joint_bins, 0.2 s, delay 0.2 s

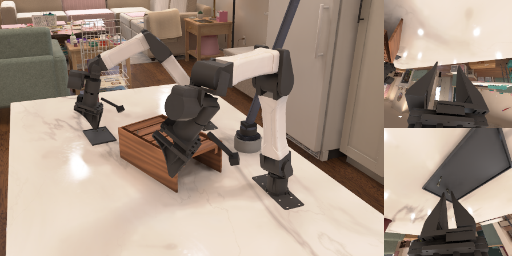R joints -6 36 79 52 95 23, 500 -347 786, 23 -12 -97, 49 87 1, 14. L joints -24 10 78 74 58 -59, 415 396 957, 46 -38 -80, 65 76 0, 45. Camera 699 1231 1443, -33 -86 -40, -93 36 0

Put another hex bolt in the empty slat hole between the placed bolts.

128 130 127 128 128 128 48 128 128 128 128 128 128 154
